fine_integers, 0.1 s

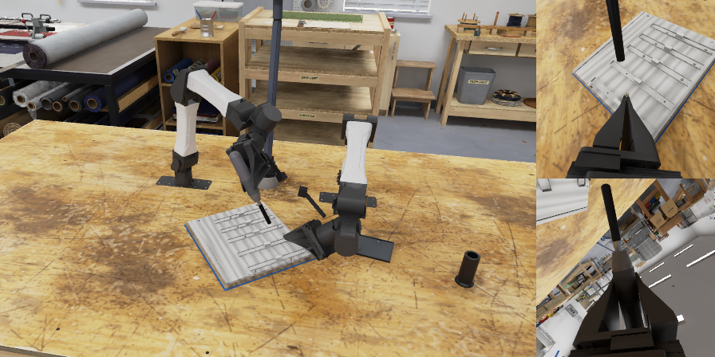R 413 23 223, 95 -8 -30, 22 86 46, 31. L 425 130 86, -5 -76 -65, -92 29 -26, 2. Camera 1373 222 798, -86 -14 -49, -17 99 2
41319,2316,22269,5493,18025,2845,3099,42470,13019,8580,13380,-20710,9149,232

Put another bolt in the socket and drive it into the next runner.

41387,2527,22016,5730,17887,2845,2656,42461,11000,9234,12580,-20627,9549,137
